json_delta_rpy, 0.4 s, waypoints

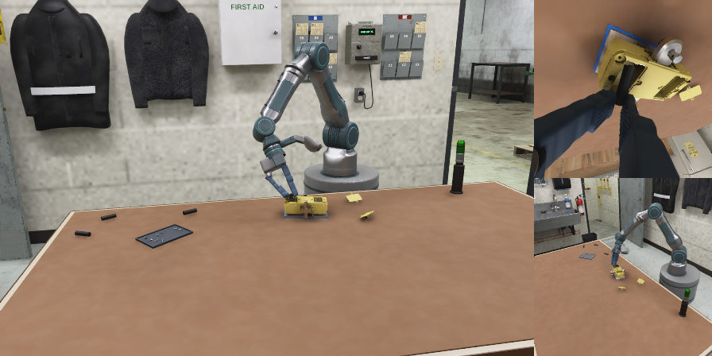R 587 -45 82, 27 51 -81, -45 82 36, 11. Base. Camera 1917 391 550, -89 -35 -28, -36 93 -2

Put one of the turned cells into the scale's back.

{"arm": {"position": {"x": 0.4, "y": 0.3, "z": -4.8}, "rotation": {"roll": 0.2, "pitch": 0.6, "yaw": 0.0}, "grip": 0.07}, "base": {"forward": 0.1, "left": -0.1, "turn_left": 0.0}}
